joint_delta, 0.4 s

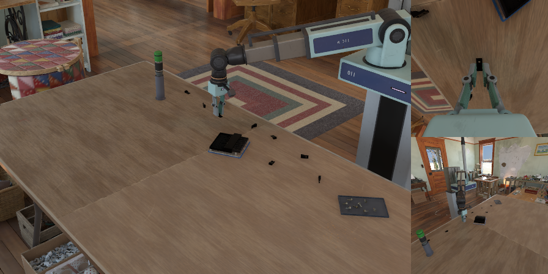R joints 42 79 93 93 0 -79 55, 520 -426 64, 0 -1 -100, 99 -11 0, 12. Torso joints 685. Base. Camera 1781 977 1040, -56 -66 -50, -76 65 -1

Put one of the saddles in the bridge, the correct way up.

R420512501501499488382497 B500500500
